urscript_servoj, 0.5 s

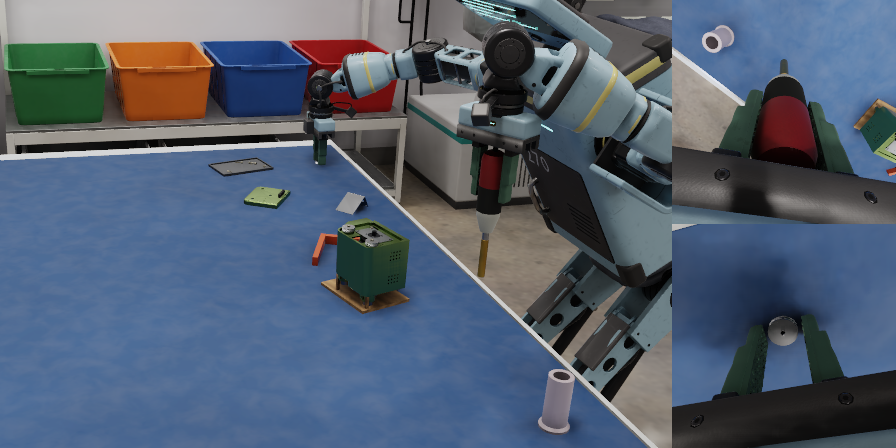R joints 104 85 -95 59 -80 72 -27, 369 -743 14, -2 -1 -100, -1 100 -1, 31. L joints 150 62 -92 83 -78 115 -126, 497 447 354, 0 0 -100, 50 -87 0, 37. Torso joints 365. Base. Camera 1147 1594 807, -31 -87 -37, -95 32 5
servoj([1.8078, 1.4874, -1.6526, 1.0361, -1.4043, 1.2511, -0.4793]) # right
rq_move(183) # right
servoj([2.6132, 1.0749, -1.6112, 1.4503, -1.3674, 2.0132, -2.2035]) # left
rq_move(169) # left
set_torso([0.365])
set_base([0.000, 0.000, 0.0000])

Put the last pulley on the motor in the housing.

servoj([1.8200, 1.4965, -1.6403, 1.0471, -1.4178, 1.2715, -0.4738]) # right
rq_move(255) # right
servoj([2.6151, 1.0740, -1.6102, 1.4495, -1.3668, 2.0155, -2.2030]) # left
rq_move(255) # left
